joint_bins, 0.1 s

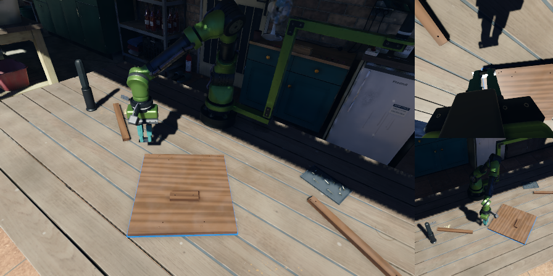R joints -35 34 -57 113 19 62 79, 372 -76 76, 0 0 -100, -68 74 0, 17. Camera 792 431 593, -67 -40 -62, -57 82 8

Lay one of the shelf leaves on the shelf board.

123 130 128 129 131 127 136 28
